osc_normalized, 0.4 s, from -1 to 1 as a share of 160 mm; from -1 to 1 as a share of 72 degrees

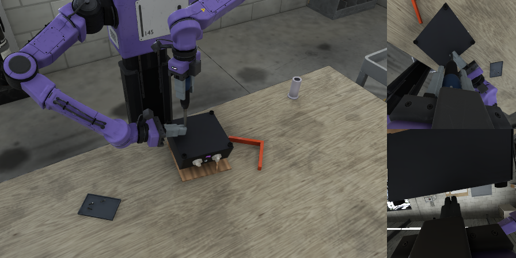R 451 -95 147, 15 96 -22, -99 16 0, 1. L 452 -83 301, 0 0 -100, 46 -89 0, 34. Base. Camera 1193 -460 919, -64 35 -68, 48 88 1

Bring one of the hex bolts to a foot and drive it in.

[0.002, -0.001, 0.000, 0.000, 0.000, 0.000, 0.56, 0.000, 0.000, 0.000, 0.000, 0.000, 0.000, 1.00, 0.000, 0.000, 0.000]
